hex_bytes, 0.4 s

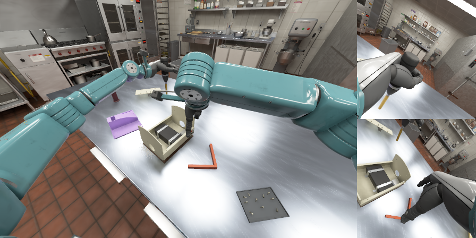R 51 287 312, -1 100 -4, 36 4 93, 65, tips 15 -8 124, 15 102 125, 6 44 74. L -13 199 608, 97 25 5, 4 4 -100, 0, tips 15 -44 122, 21 -48 125, 5 -43 123. Base. Head 16 41. Camera 534, 0 65 76, 100 0 0

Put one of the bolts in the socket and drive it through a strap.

800800800800800800517800800800800800800800800800800800800800800800FFF80180180D80080080080080080080180F801800800
